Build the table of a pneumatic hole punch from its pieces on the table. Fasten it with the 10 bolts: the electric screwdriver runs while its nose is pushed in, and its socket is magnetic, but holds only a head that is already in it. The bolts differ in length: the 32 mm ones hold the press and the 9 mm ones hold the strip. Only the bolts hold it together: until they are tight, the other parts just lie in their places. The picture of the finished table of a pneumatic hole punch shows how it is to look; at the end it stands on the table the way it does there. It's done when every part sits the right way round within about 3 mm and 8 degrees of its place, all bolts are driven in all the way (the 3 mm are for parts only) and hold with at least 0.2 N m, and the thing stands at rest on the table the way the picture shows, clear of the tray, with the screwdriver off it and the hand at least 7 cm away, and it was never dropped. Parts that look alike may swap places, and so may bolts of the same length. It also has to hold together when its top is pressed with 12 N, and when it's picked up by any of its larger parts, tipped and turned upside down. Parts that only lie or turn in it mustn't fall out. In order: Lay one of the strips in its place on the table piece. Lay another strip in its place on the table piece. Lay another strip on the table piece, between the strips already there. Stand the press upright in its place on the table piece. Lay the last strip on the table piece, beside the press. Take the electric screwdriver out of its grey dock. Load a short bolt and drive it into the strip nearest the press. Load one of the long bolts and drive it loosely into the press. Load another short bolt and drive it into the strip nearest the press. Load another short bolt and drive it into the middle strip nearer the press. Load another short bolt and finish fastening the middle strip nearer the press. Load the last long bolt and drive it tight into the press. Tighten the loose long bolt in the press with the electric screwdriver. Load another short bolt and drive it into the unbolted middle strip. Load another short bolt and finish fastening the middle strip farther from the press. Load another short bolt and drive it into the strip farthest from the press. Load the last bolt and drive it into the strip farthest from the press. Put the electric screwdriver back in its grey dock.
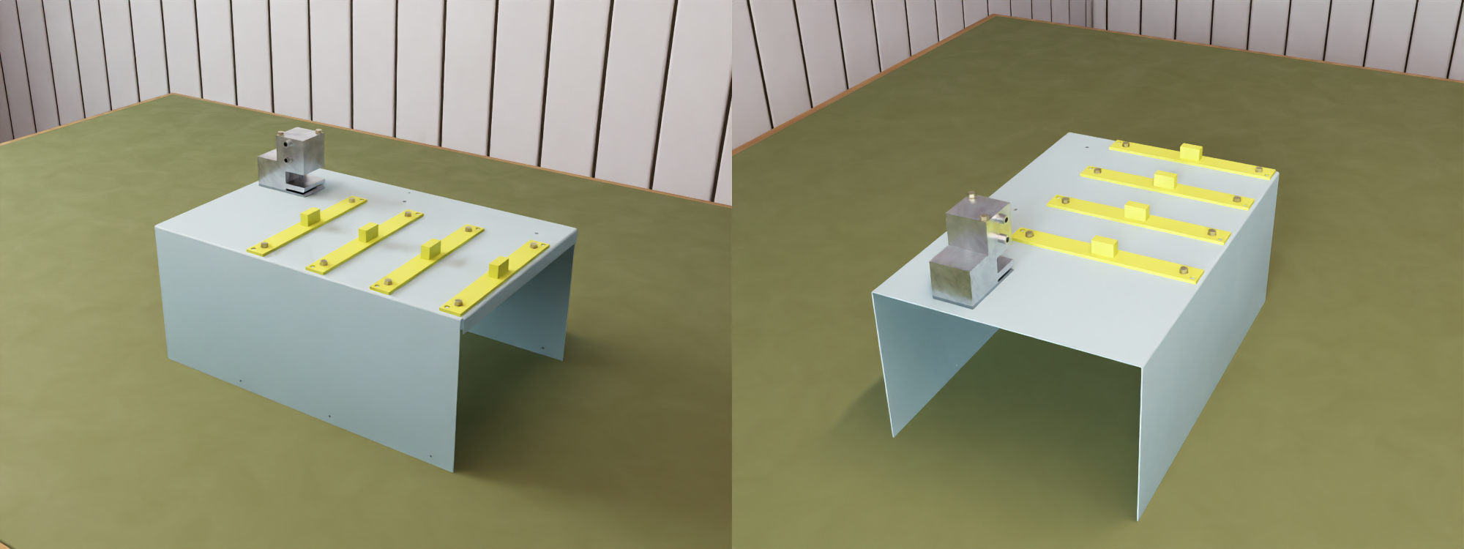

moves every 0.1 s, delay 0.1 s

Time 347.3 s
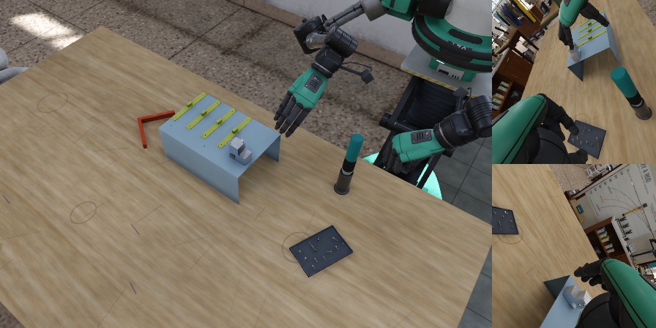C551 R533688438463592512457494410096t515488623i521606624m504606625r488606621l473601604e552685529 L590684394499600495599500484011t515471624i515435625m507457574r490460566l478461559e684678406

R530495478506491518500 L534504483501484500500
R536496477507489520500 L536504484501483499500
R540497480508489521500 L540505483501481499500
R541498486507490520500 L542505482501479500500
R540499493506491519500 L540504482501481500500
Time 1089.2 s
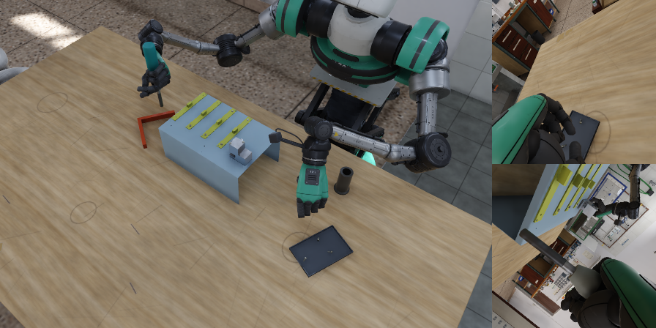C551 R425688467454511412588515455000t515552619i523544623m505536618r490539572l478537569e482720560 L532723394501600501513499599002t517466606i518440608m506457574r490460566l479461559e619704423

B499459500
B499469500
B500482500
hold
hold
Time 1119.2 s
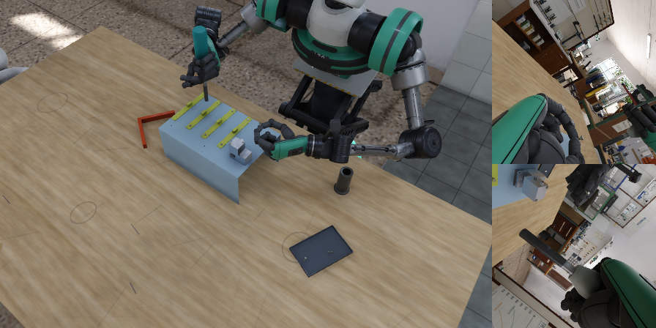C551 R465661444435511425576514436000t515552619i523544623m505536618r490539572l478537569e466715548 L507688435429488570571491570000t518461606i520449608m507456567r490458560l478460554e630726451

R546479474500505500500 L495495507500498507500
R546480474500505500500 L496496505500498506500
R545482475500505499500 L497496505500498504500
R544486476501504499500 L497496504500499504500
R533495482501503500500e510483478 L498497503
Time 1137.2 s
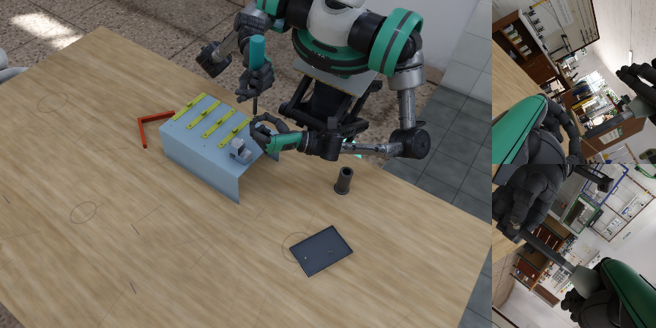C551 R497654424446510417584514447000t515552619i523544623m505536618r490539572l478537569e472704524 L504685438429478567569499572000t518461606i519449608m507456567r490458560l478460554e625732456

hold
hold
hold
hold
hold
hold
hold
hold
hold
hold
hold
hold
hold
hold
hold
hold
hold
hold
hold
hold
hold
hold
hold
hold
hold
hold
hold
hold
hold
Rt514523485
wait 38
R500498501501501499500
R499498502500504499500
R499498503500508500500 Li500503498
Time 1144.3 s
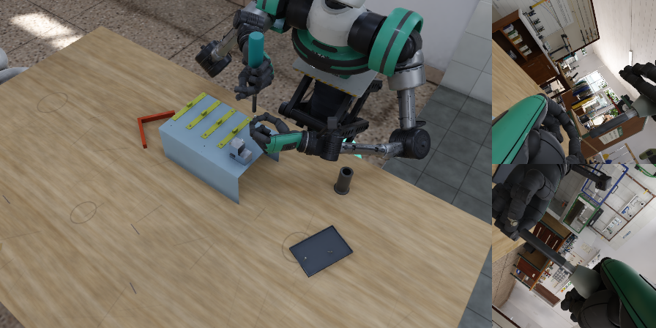C551 R497653425445510417583513446000t515552619i523544623m505536618r490539572l478537569e472703524 L504685438429478567569499572000t518461606i519449608m507456567r490458560l478460554e625732456

R498500503500512500500
R498500503500515500500
R498500503500514499500
R498498503500511499500
R499498502500507500500 Lt500498499
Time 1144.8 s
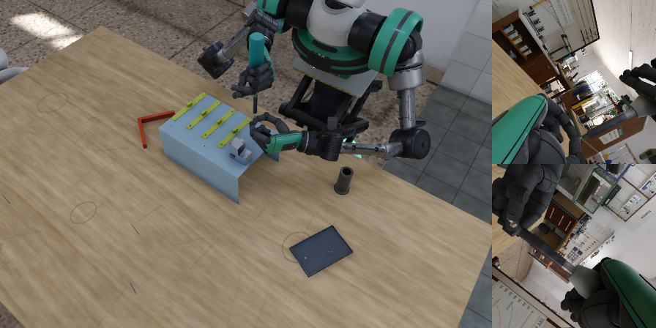C551 R495653426428510431570513429000t515552619i523544623m505536618r490539572l478537569e474702521 L504685438429478567569499572000t519461606i519449608m507456567r490458560l478460554e625732456

hold
hold
hold
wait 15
Lt500497499
hold
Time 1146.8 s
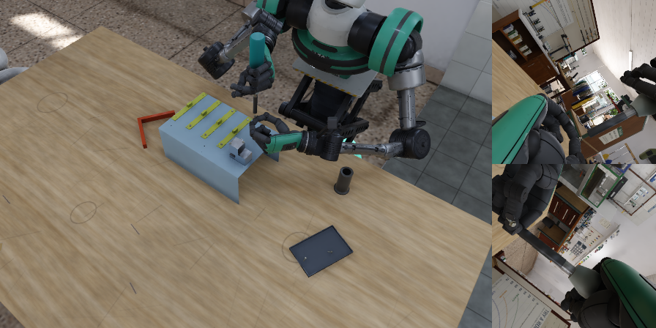C551 R494653426425509434567513427000t515552619i523544623m505536618r490539572l478537569e475702520 L504685438429478567569499572000t519461606i519449608m507456567r490458560l478460554e625732456

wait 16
Ri491477485
hold
hold
hold
hold
R500494501
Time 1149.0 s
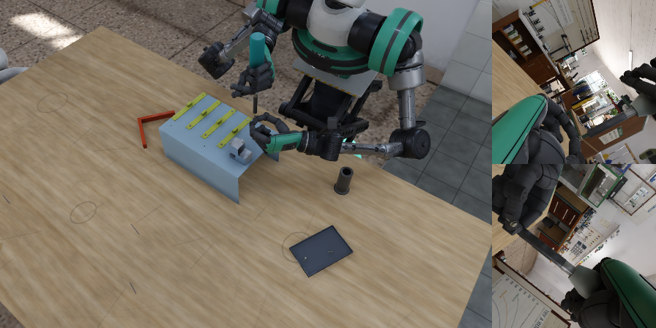C551 R494653426425509434567513427000t515552619i523544624m505536618r490539572l478537569e475702520 L504685438429478567569499572000t518461606i519449608m507456567r490458560l478460554e625732456

R501487501500500498500
R506478499499500495500e500483491
R513472496498499491500e498472490 Lt499497498
R519470494497499487500e498466490
R522471494496499485500e499467491
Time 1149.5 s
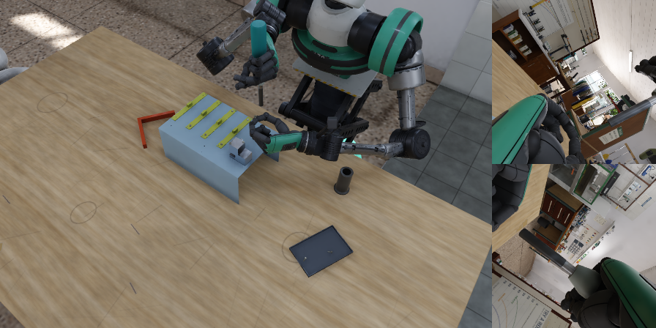C551 R497645425427513433568505427000t515552619i523544624m505536618r490539572l478537569e475695517 L504685438429478567569499572000t518461606i519449608m507456567r490458560l478460554e625732456

R520478495496499487500e499473494
R514484496497500490500e498479498
R507491498 Li500502499
hold
R501499501500499499500
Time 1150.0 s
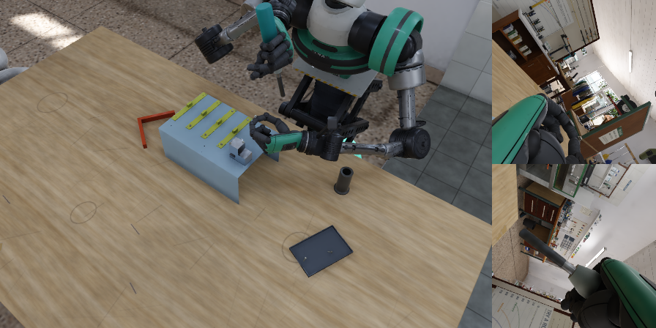C551 R505636423430521432567490427000t515552619i523544624m505536618r490539572l478537569e474682514 L504685438429478567569499572000t517461606i519449608m507456567r490458560l478460554e625732456

Lt501497499
hold
hold
R501499501
hold
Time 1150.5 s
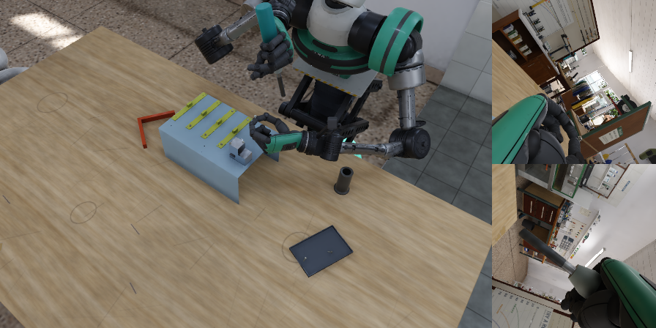C551 R505636423430521432568489427000t515552619i523544624m505536618r490539572l478537569e474682514 L504685438429478567569499572000t518461606i519449608m507456567r490458560l478460554e625732456

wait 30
Lt501497498
hold
R498502501501499502500t514522486
R494507502502496505500
R489514502502493508500
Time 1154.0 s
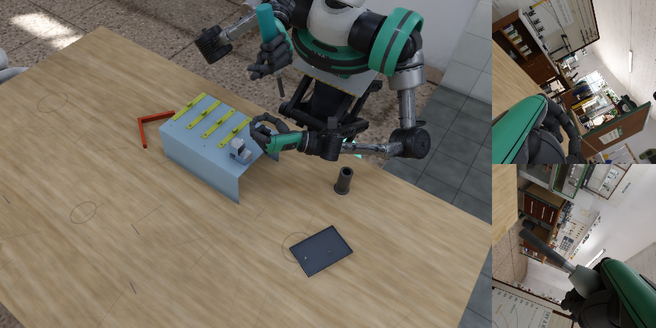C551 R504637423431520431569491428000t515552619i523544623m505536618r490539572l478537569e474683515 L504685438429478567569499572000t518461606i519449608m507456567r490458560l478460554e625732456

R485518503503490511500 L500500501
R484523503503489513500
R484525504503489512500
R488525503502492509500
R494521501502495505500
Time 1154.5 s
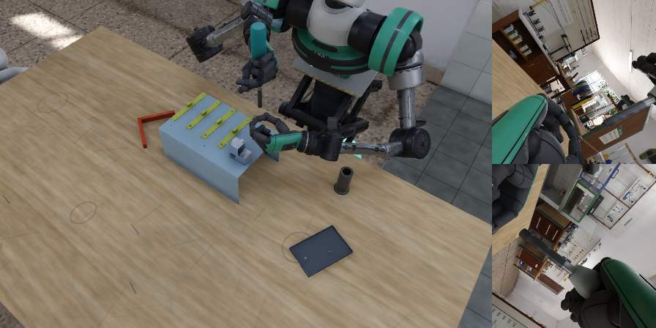C551 R497649424440510420580510441000t515552619i523544623m505536618r490539572l478537569e466690526 L504685438429478567569499572000t518461606i519449608m507456567r490458560l478460554e625732456

R499514500
hold
R500500501
R500499501
hold
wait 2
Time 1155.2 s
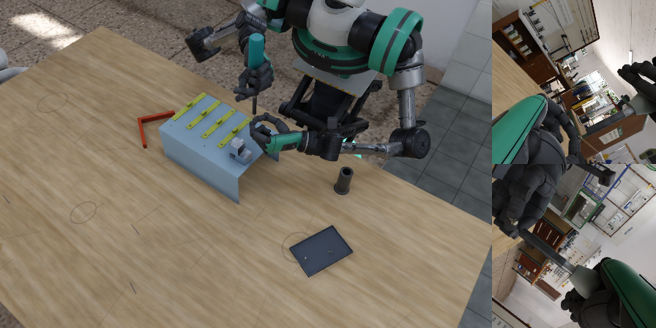C551 R496654424442509419582513443000t515552619i523544623m505536618r490539572l478537569e464693530 L504685438429478567569499572000t518461606i519449608m507456567r490458560l478460554e625732456

hold
hold
hold
hold
Lt500497498
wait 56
R501500501
R501504502500501499500
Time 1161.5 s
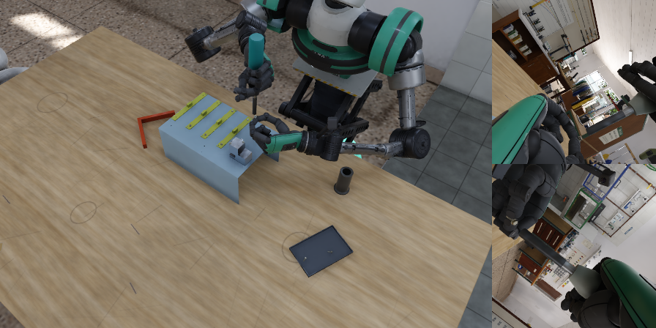C551 R496654424442509419581513443000t515552619i523544623m505536618r490539572l478537569e464693530 L504685438429478567569499572000t518461606i519449608m507456567r490458560l478460554e625732456

R501506503499502499500 Lt501497498
R500504503 L500499500
hold
R501499501
R502499501
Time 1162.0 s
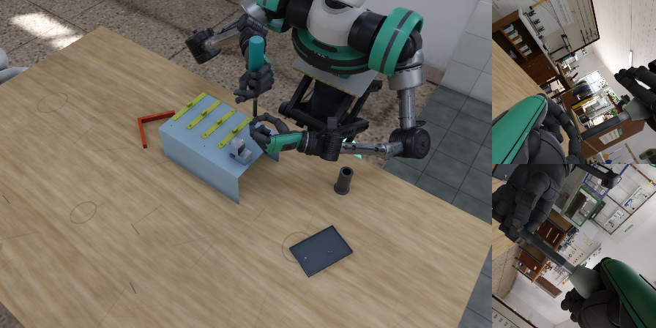C551 R496656425441508420581511442000t515552619i523544623m505536618r490539572l478537569e464695531 L504685438429478567569499572000t518461606i519449608m507456567r490458560l478460554e625732456

hold
hold
R500499501
R500499501501499500500
R501499499501495500500
R502499498501494499500
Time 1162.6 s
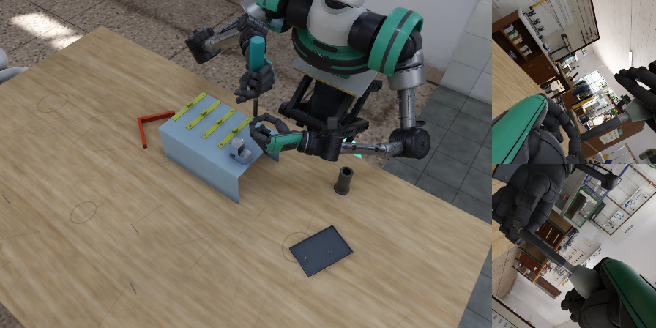C551 R497656425442508419581512443000t515552619i523544623m505536618r490539572l478537569e464695531 L504685438429478567569499572000t518461606i519449608m507456567r490458560l478460554e625732456

R501499499501500499500
R499499502500507499500
R499499504500511500500
R499499504501510500500
R501499502501501500500
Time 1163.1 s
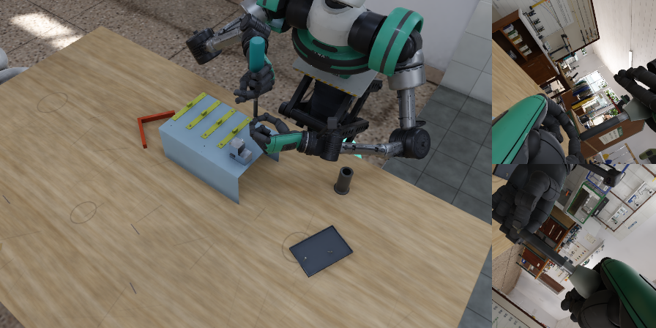C551 R496656425437508423577512438000t515552619i523544623m505536618r490539572l478537569e465695530 L504685438429478567569499572000t518461606i519449608m507456567r490458560l478460554e625732456

R503499499501491499500
R503500498500486499500e492499511
R503499499500489499500 L500499501
R500499501501499500500 Lt500497498
R498498502501507500500
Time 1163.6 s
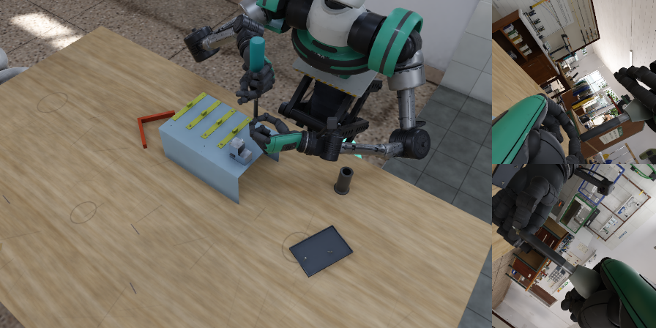C551 R498656424447509416585511448000t515552619i523544623m505536618r490539572l478537569e463695533 L504685438429478567569499572000t518461606i519449608m507456567r490458560l478460554e625732456

R499499502500507500500
hold
hold
hold
R501499501
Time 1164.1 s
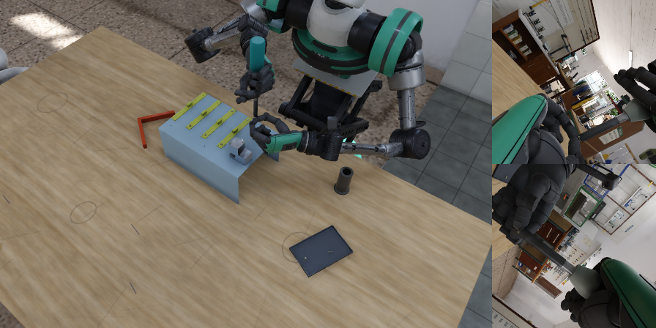C551 R497656425441508420581512442000t515552619i523544623m505536618r490539572l478537569e463694531 L504685438429478567569499572000t518461606i519449608m507456567r490458560l478460554e625732456

hold
R501499501501500499500
R500499501
hold
hold
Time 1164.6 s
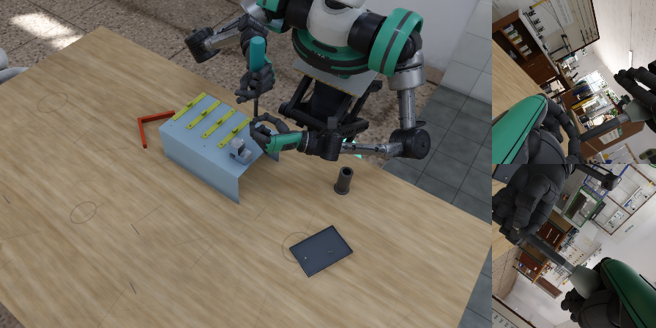C551 R497656425441509420581512442000t515552619i523544623m505536618r490539572l478537569e463694531 L504685438429478567569499572000t518461606i519449608m507456567r490458560l478460554e625732456

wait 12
Lt501497498
hold
hold
hold
hold
hold
hold
hold
hold
hold
hold
hold
Lt501497499
hold
hold
R501499501
hold
R500500501
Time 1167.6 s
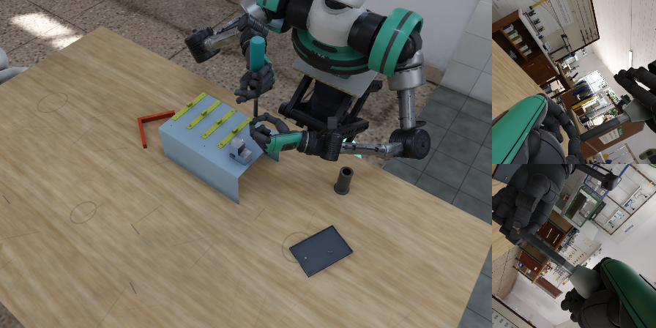C551 R497656425441509420581512442000t515552619i523544623m505536618r490539572l478537569e463694531 L504685438429478567569499572000t518461606i519449608m507456567r490458560l478460554e625732456

R500500500
hold
hold
hold
hold
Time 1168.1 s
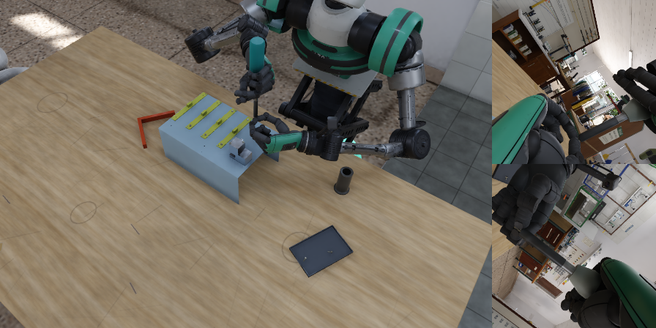C551 R497657425441509420581511442000t515552619i523544623m505536618r490539572l478537569e463695532 L504685438429478567569499572000t518461606i519449608m507456567r490458560l478460554e625732456

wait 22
Rt514523485
hold
Ri491477485
hold
hold
hold
hold
hold
hold
Rt514522486
hold
hold
hold
hold
L500499500
Lm500500501r500500501
L500500501l501500501
L500501501t500498498
L500503501t500498499i500501499
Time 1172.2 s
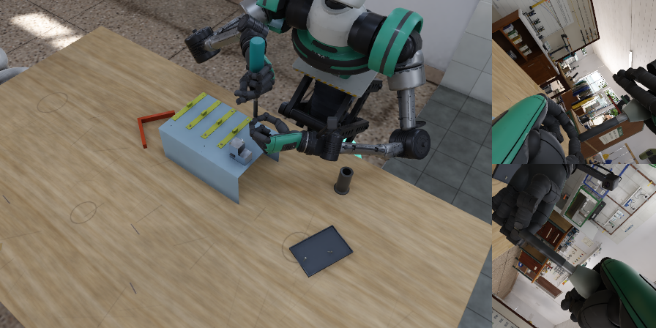C551 R497657425441508420581511442000t515552619i523544623m505536618r490539572l478537569e463695532 L504685438429478567569499572000t518461606i519449608m507456568r490458560l478460554e625732456

L501505500r500501500
R500499501 L501506500m500500501
L501506500
L500505501i500502499
hold
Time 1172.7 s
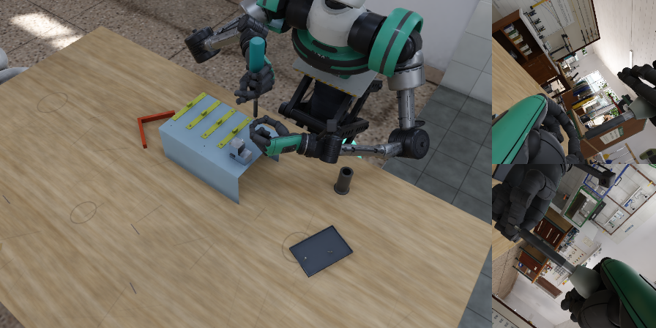C551 R497657425441509420581511442000t515552619i523544623m505536618r490539572l478537569e463695532 L504687438429478567569499573000t518460606i519449608m507456568r490459561l479460555e625733457

hold
Lr500500501
hold
hold
L501500500
hold
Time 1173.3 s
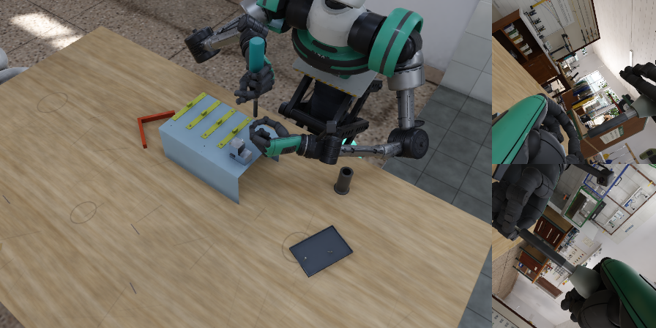C551 R497657425441509420581511442000t515552619i523544623m505536618r490539572l478537569e463695532 L504688438429478567569499572000t518460606i519449608m507456569r490459562l479460555e625734458

hold
Ri490476484 L500499501
hold
hold
hold
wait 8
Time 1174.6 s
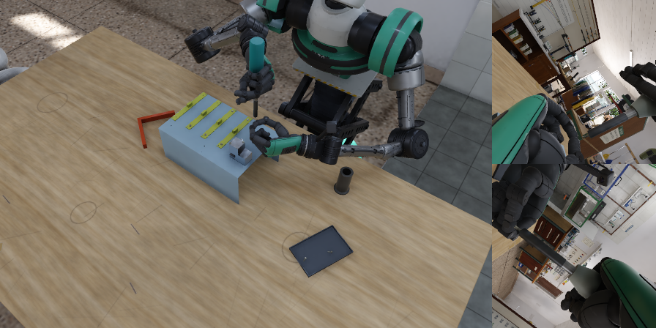C551 R497657425441509420581511442000t515552619i523544623m505536618r490539572l478537569e463695532 L504688438429478567569499572000t518460606i519449608m507456569r490459562l479460555e625734458

hold
hold
hold
hold
hold
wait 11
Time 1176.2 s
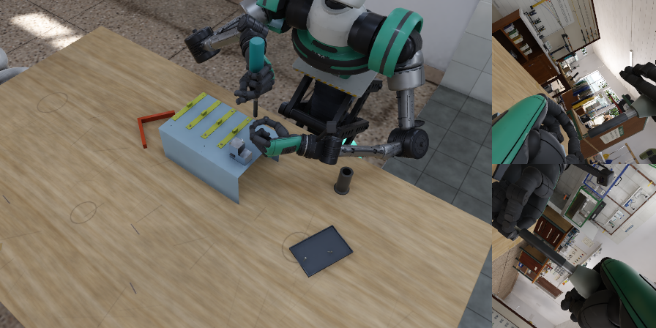C551 R497657425441509420581511442000t515552619i523544623m505536618r490539572l478537569e463695532 L504688438429478567569499572000t518460606i519449608m507456569r490459562l479460555e625734458

hold
hold
hold
hold
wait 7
Lt499500500i500501500m500500501l500500501
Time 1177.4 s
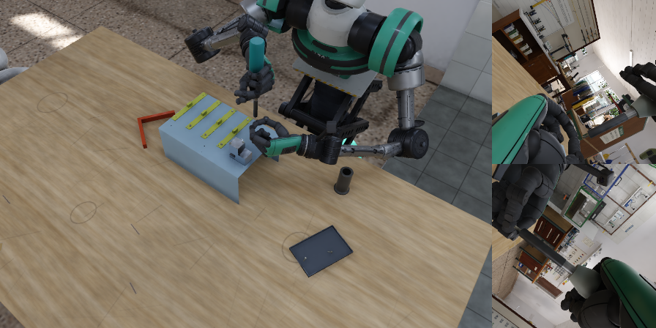C551 R497657425441509420581511442000t515552619i523544623m505536618r490539572l478537569e463695532 L504688438429478567569499572000t518460606i519449608m507456569r490459562l479460555e625734458

L500500500t500501500i500498500m500501503r500500502l500501502
L500501500t499503500i499495500m500501504r500501503l500502503
Li499494500r500501503l500501503
Lm499500502r500500502
Lm499499502r500500502
Lt500503500i499497500l500500501
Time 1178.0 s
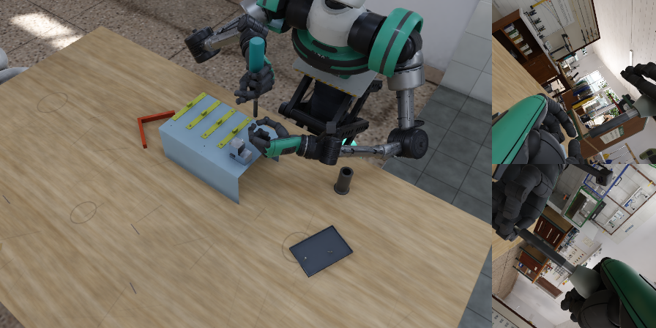C551 R497657425441509420581511442000t515552619i523544623m505536618r490539572l478537569e463695532 L504688438429478567569499572000t517463606i518443608m507457573r490460565l479461559e625734458

L501500501m500500501
L501501501i500498500
L501502500
L502502499
L505503497
